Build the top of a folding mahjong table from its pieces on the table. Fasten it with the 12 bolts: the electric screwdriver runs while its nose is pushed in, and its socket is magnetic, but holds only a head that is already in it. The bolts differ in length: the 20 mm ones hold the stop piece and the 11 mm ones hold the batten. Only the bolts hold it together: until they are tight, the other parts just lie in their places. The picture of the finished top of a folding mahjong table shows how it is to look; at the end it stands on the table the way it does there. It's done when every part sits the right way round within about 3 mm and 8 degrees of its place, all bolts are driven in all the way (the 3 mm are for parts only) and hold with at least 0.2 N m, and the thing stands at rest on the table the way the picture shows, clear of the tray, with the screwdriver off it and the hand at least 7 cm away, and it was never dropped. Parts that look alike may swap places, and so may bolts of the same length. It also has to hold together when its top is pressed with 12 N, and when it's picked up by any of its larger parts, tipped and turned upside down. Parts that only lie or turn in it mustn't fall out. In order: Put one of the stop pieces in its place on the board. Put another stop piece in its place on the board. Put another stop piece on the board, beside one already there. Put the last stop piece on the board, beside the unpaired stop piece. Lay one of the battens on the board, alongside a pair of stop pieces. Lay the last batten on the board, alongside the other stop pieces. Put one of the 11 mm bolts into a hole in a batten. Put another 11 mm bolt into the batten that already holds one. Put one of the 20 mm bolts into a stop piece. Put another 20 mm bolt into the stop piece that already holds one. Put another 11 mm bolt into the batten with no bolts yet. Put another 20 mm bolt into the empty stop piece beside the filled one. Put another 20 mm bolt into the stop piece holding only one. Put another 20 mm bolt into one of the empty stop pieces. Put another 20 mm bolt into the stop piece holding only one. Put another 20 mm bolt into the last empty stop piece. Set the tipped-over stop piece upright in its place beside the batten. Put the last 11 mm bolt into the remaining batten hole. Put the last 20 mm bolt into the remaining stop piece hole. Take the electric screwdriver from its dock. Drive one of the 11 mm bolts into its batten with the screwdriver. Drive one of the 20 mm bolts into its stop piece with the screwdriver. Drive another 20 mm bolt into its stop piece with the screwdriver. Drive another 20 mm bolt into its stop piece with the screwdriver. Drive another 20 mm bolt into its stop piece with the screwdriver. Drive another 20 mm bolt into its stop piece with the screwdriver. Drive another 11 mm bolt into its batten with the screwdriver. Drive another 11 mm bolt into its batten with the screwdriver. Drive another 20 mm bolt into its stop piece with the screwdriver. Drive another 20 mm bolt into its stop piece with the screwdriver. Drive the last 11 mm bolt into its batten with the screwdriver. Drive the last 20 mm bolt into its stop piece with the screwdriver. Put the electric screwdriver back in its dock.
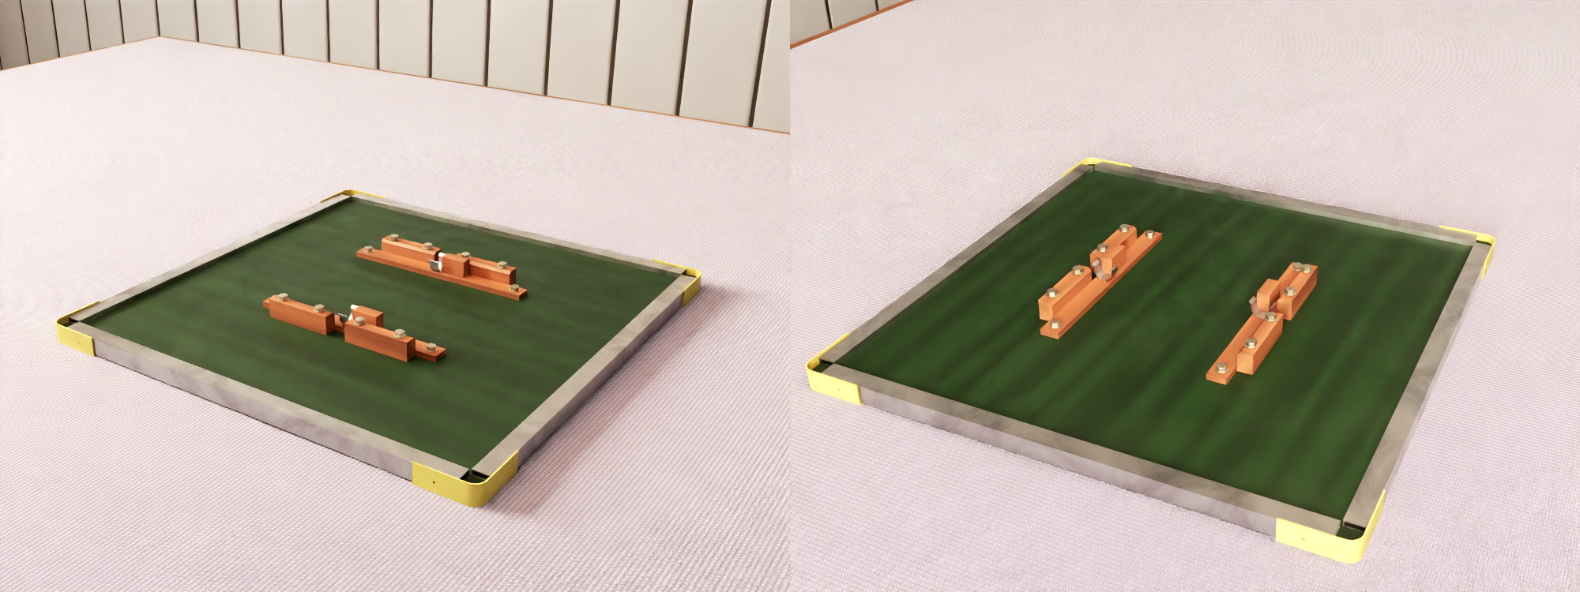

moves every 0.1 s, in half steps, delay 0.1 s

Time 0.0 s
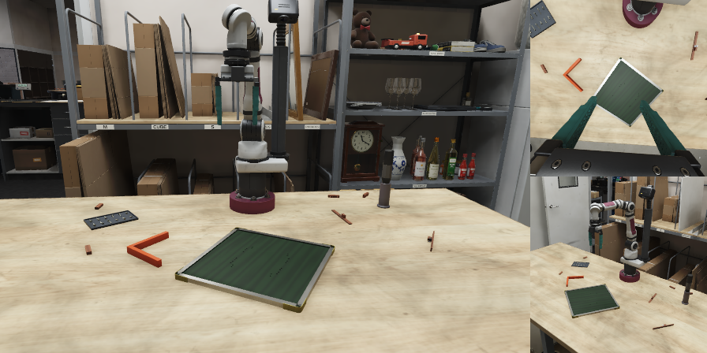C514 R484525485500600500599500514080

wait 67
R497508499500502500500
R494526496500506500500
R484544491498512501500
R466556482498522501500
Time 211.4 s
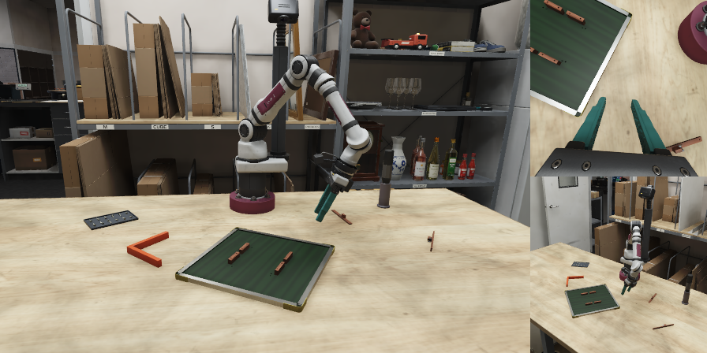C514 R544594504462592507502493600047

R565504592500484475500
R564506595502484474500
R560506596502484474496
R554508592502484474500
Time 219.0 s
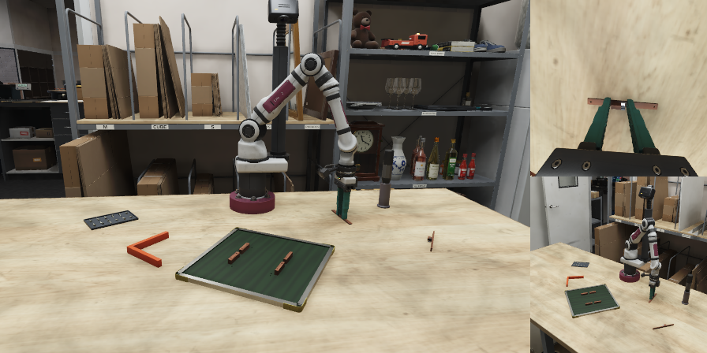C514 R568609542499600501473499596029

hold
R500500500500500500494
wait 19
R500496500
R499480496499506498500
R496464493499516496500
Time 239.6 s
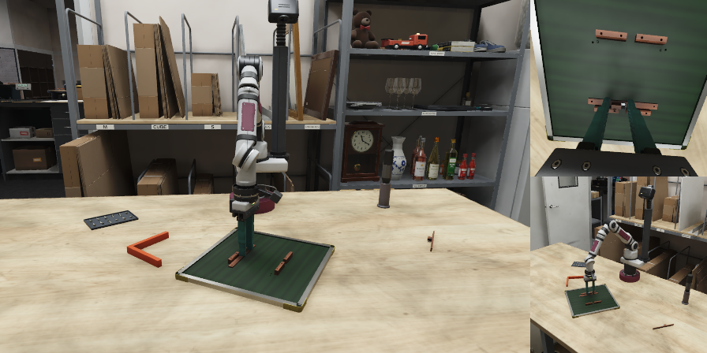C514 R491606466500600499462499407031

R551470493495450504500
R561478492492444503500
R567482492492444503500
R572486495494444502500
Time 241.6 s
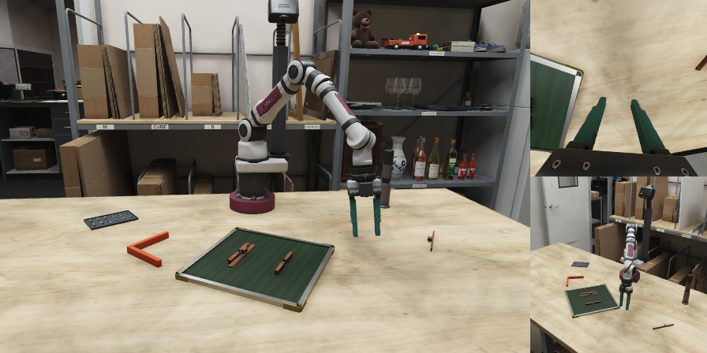C514 R573595470510598482599489497048

R603504537494444502500
R602504539494444502500
R601506542494446500500
R600506546494446500500
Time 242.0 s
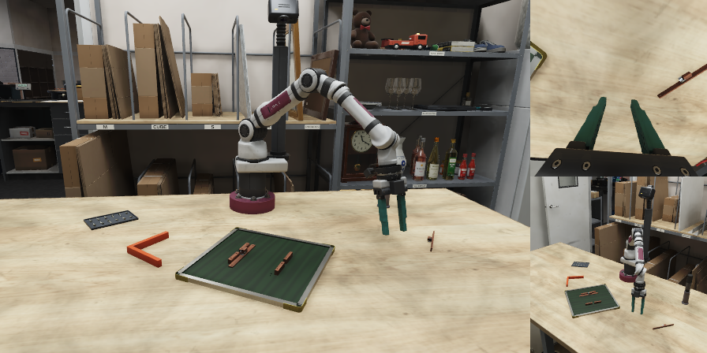C514 R594595478515597483593492537045

R597508550494446500500
R591508550494448500500
R581510546496452499500
R568510540496458499500
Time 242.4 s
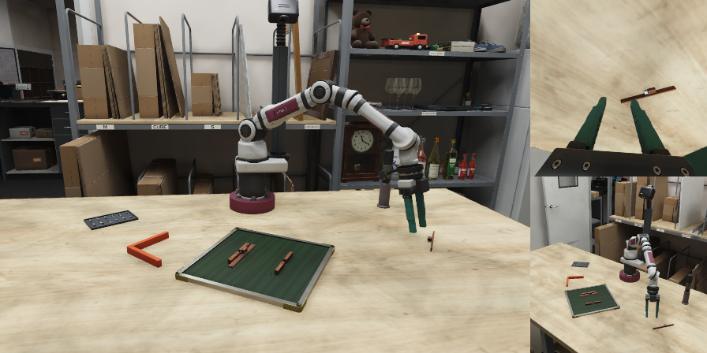C514 R613597487519597485573496569045

R555512532496462499500
R540514525496466501500
R524512515498474501500
R513506506499486498500
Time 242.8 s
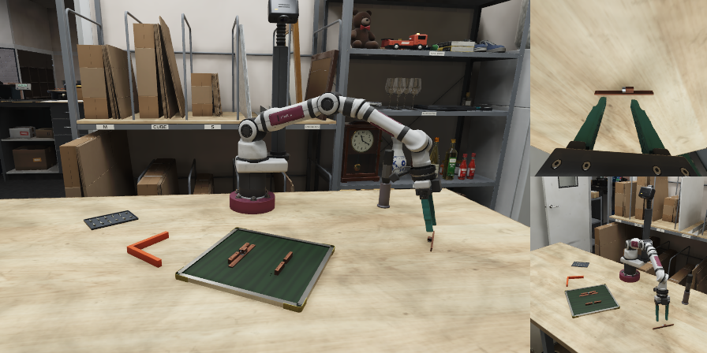C514 R625599494522597488551500586045

hold
R500500500
hold
R500500500
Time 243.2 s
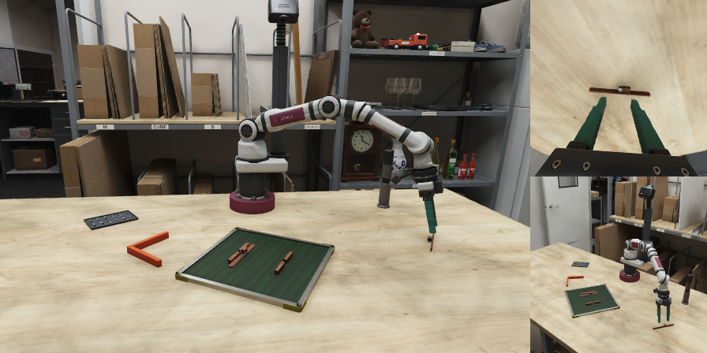C514 R626600495523597489545500589045

hold
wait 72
R501502502
R497514509496500495500
R495526516493500485500
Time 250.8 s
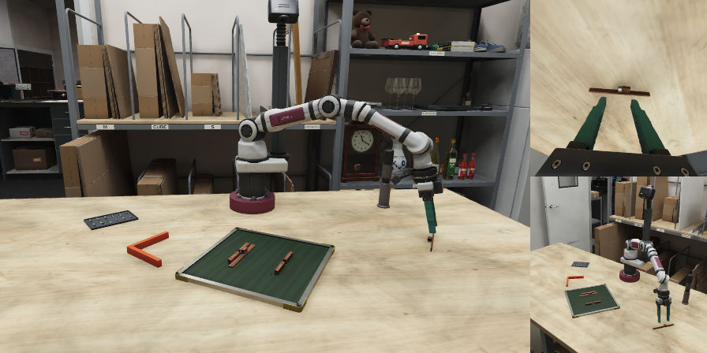C514 R626600496524596488546500589045

R496530518488498477500
R494528515487498473500
R494526508489498480500
R497522503495500491500
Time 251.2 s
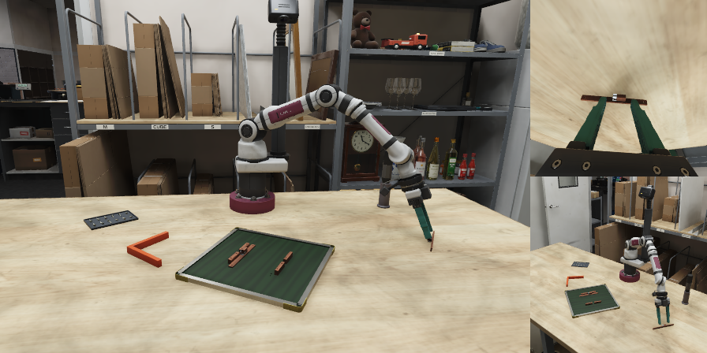C514 R625606499539590481545500589045

R500514500
hold
hold
R500500500500500500494
hold
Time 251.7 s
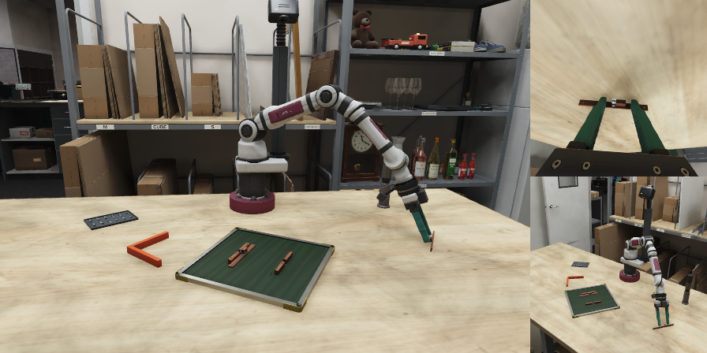C514 R625609499540589480545500589045

hold
hold
R500500500500500500494
hold
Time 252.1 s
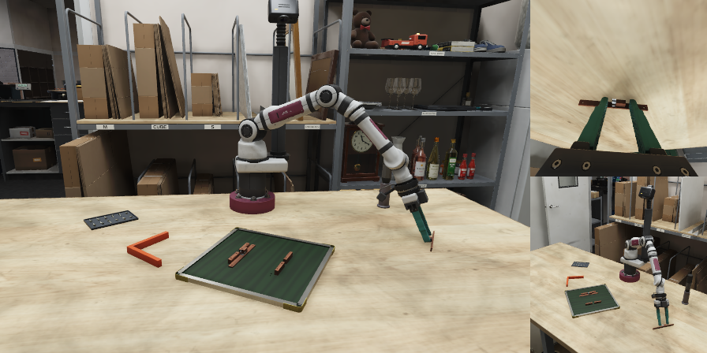C514 R625609499540589480545500589033

R500500500500500500494
hold
R500500500500500500494
hold
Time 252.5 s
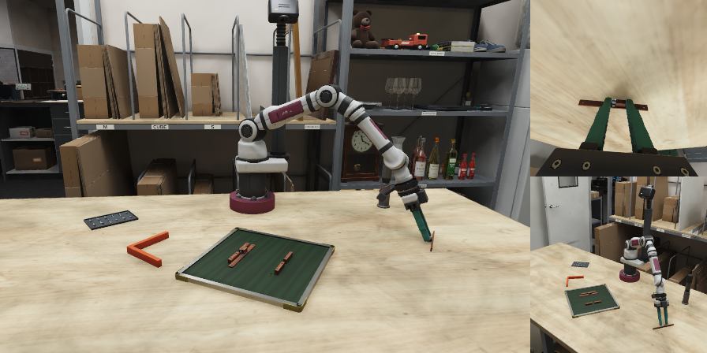C514 R625609499540589480545500589025

hold
hold
R500500500500500500494
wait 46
R500498500
R497484497499498504500
R490466495499494509500
R469456483497490516500
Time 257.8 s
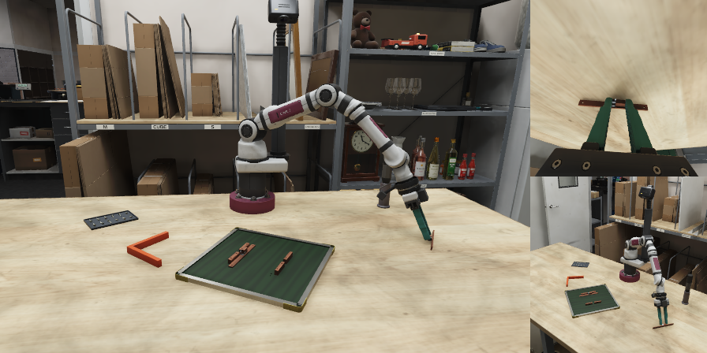C514 R624607499539590480544501590024

R443458469495484523500
R421464459495480529500
R407472455494478534500
R401480457495478535500
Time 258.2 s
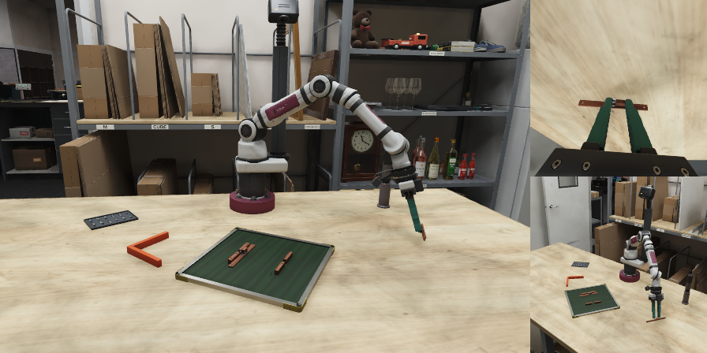C514 R612598493527594481532510594024

R395484459493478536500
R392486462493478534500
R394488466493478534500
R391492471493478536500
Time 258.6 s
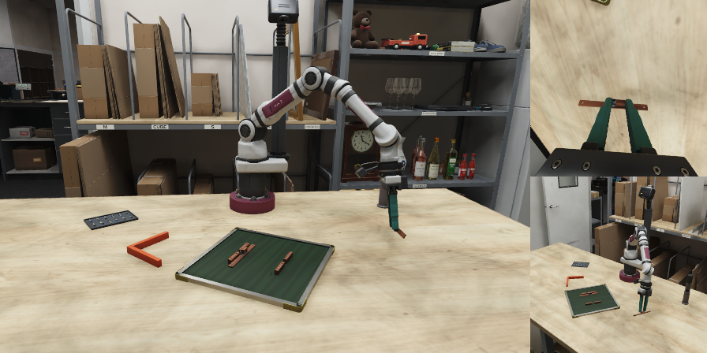C514 R591595485508598480513519597024

R388494474494476538500
R387494479494476538500
R389494485494476538500
R387496490492476539500
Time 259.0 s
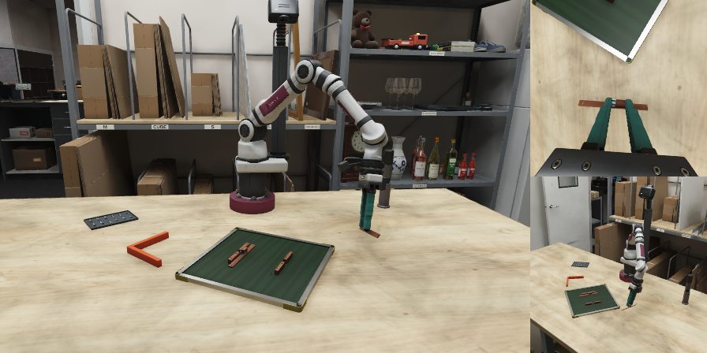C514 R568594480488596475491524597024

R385498492493474541500
R386502499491474543500
R384504506491472543500
R386506511491472543500
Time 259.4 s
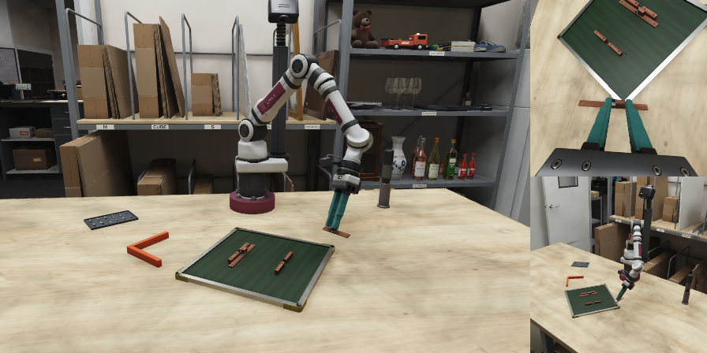C514 R545594479468589466467523592024

R387506515492472545500
R394510519493470547500
R401516521492470545500
R418522521491474541500
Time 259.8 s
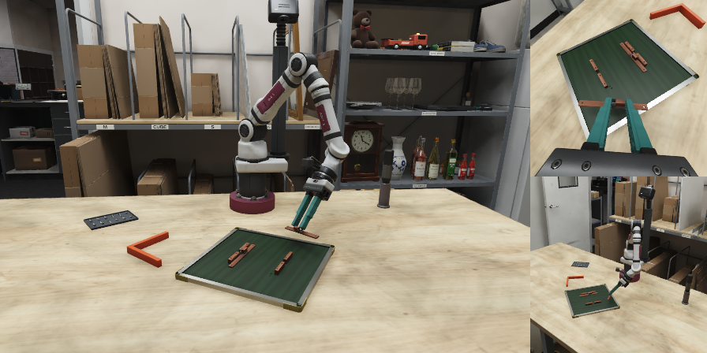C514 R523595482452574453443514581024

R435524520493476536500
R456526515495480529500
R472526510497486522500
R485518507498492513500
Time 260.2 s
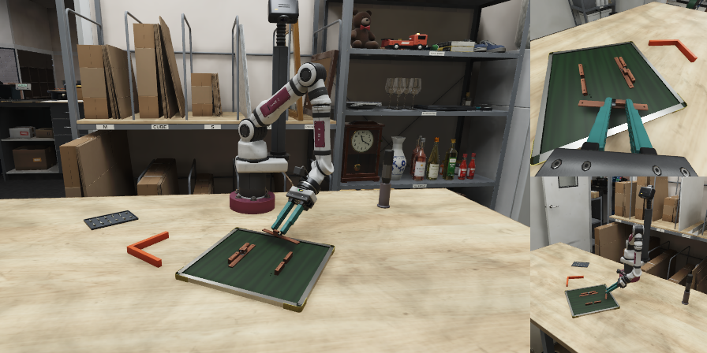C514 R511600486445560442429502570024

hold
hold
hold
hold
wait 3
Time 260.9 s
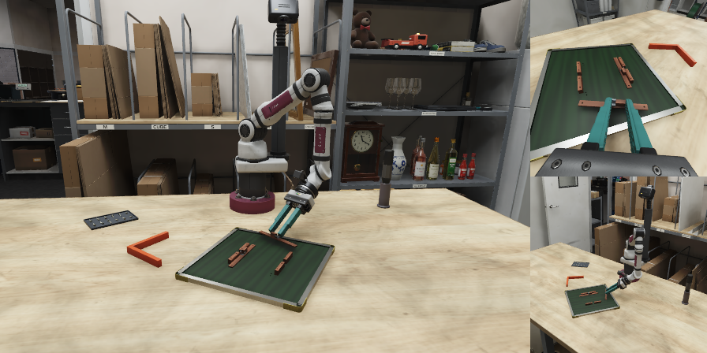C514 R510602486444557440427500568024

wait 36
R499504498
R499508496
R499512498
R500512500
R500510500
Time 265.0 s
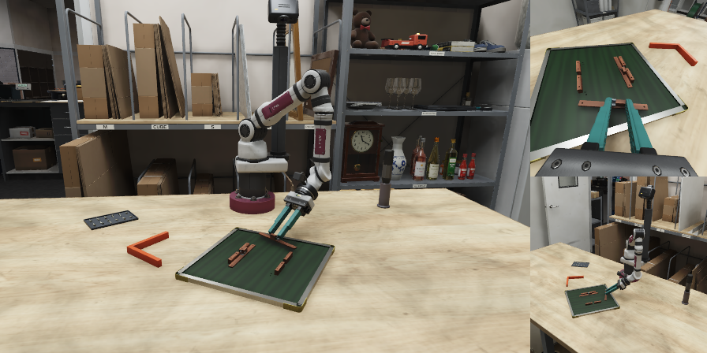C514 R510603486444557440427500569024

R500508500
R500506500
R500506500
hold
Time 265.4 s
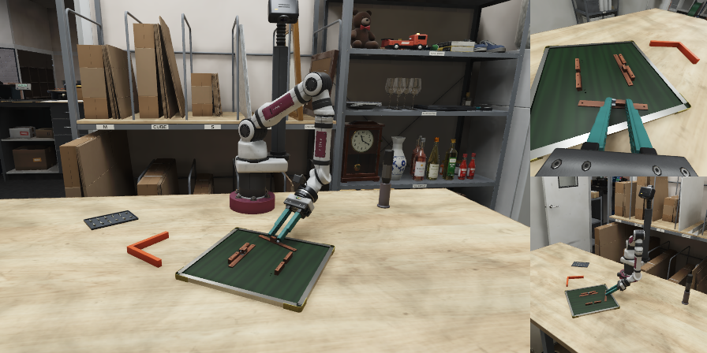C514 R510605486444557440427500569024

hold
hold
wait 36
R500504500502498499515
R500504500502498499507
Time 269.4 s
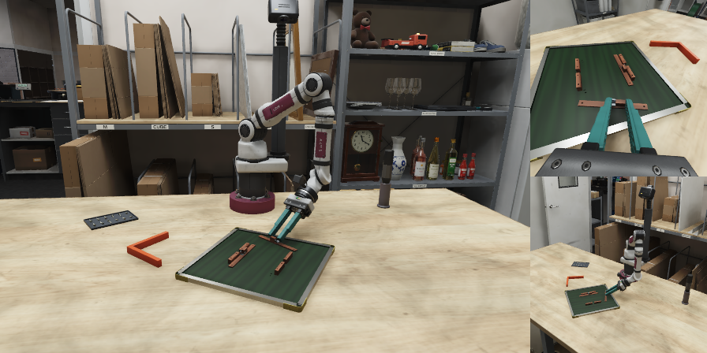C514 R510605486444557440427500569024

hold
R500500500500500500494
hold
hold
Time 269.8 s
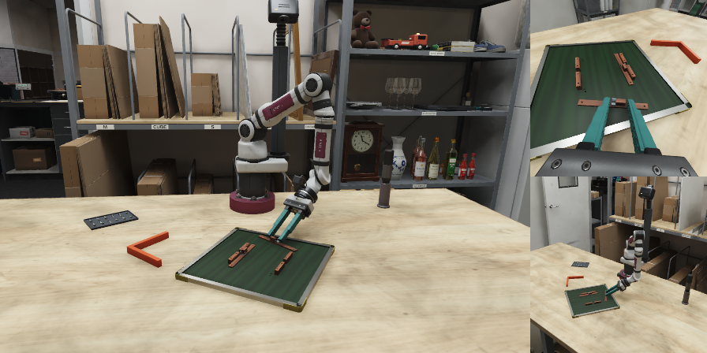C514 R510606486444557440427500568031

R500492500502500499500
R500476500505502496500
R499472498516506490500
R497480499532508481500
R497490497542508473508
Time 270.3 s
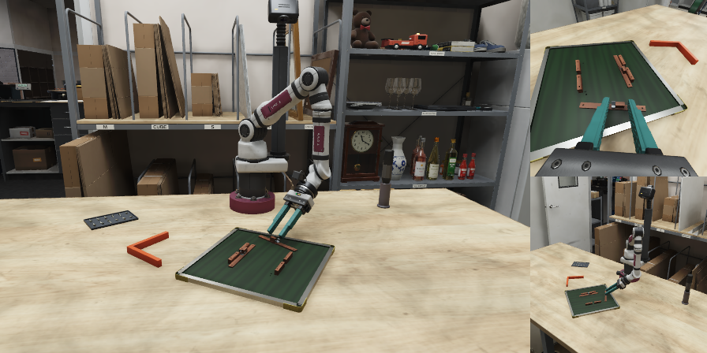C514 R510602486445562444428499569033

R497496497544504466500
R499500496537500460500
R497504497531494456500
R499504496521492463500
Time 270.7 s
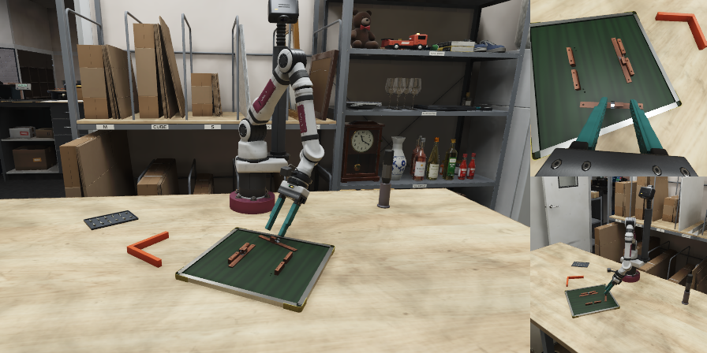C514 R509601485461586467429495570041

R499502496511496482500
hold
R500500500
hold
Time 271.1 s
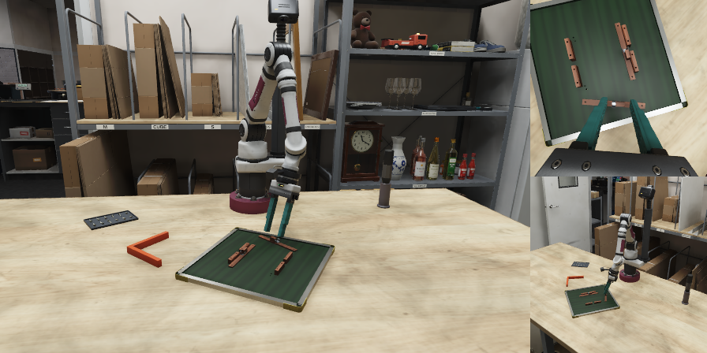C514 R508601484477594475427500568041

hold
hold
hold
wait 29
R500504500
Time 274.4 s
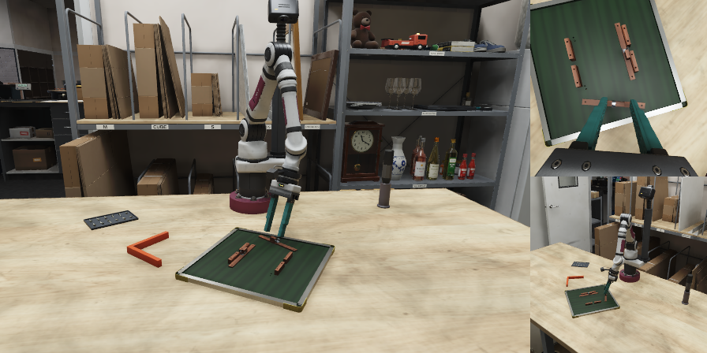C514 R508601485477594475427500568041

R500514500499498498500
R502522499501496497500
R501522502
R501518502
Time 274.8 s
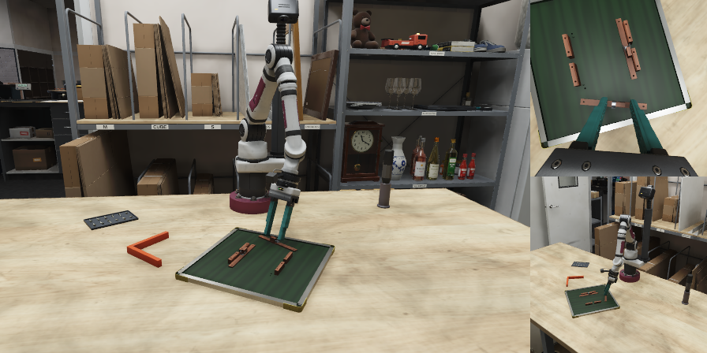C514 R509604484478594475426500567041

R501510502
hold
hold
R500500500500500500494
hold
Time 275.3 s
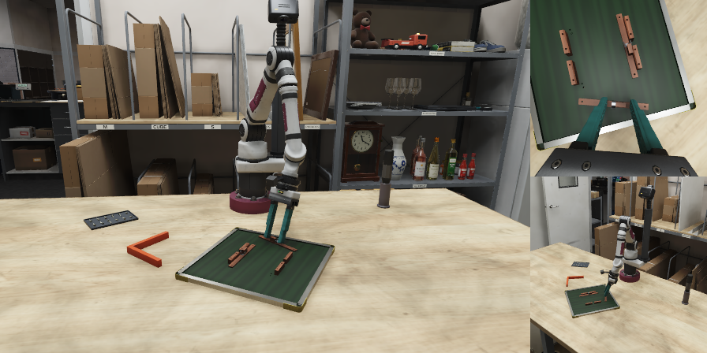C514 R509606485478594475426500567041

hold
R500500500500500500494
hold
R500500500500500500494
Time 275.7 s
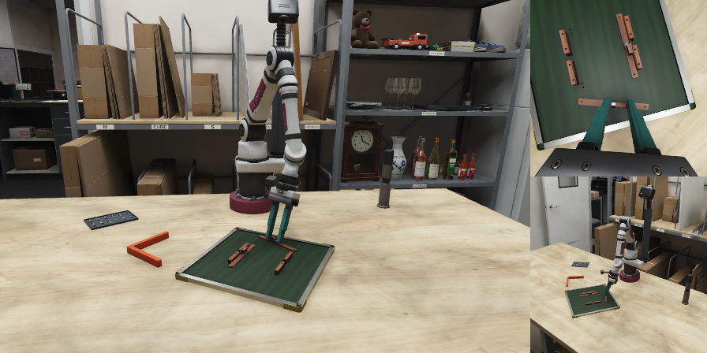C514 R509606485478594475426500567031

hold
R500500500500500500494
hold
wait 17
R499496498
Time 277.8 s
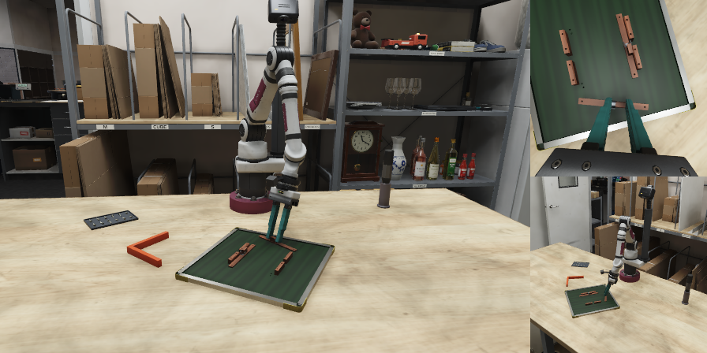C514 R509606485478594475426500567025

R499482498500504500500
R500468494500512500500
R502462480501528502500
R504466467501542502500
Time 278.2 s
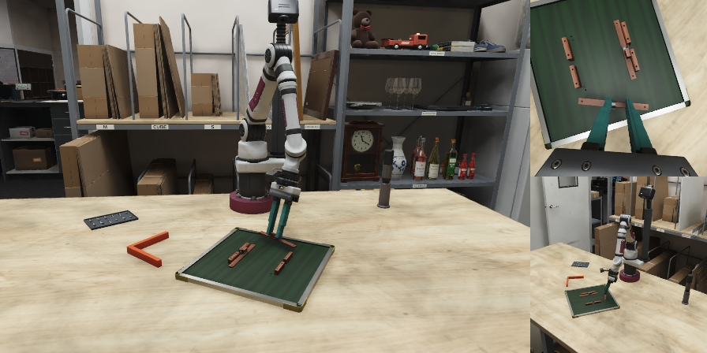C514 R509602484477594476430501571025

R506476462500550500500
R507482459498552501500
R507488458498552501500
R506492456498550501500
